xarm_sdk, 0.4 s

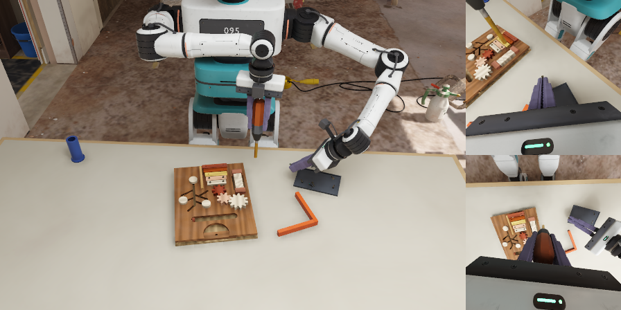R 390 94 247, -1 -1 -100, 17 99 -1, 33. L 373 224 65, -34 -57 -74, -85 52 -1, 2. Base. Camera 1364 76 975, -75 -4 -66, -6 100 0
right.set_servo_cartesian([389.7, 93.9, 246.9, -179.3, -0.4, 170.4])
right.set_gripper_position(222)
left.set_servo_cartesian([372.8, 223.7, 65.1, -179.5, -42.0, -121.7])
left.set_gripper_position(13)
base.move(0.0, 0.0, 0.0)

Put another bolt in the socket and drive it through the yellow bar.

right.set_servo_cartesian([388.8, 116.0, 250.4, -179.5, 0.1, 170.3])
right.set_gripper_position(156)
left.set_servo_cartesian([379.4, 167.3, 74.2, -179.3, -67.8, -115.0])
left.set_gripper_position(19)
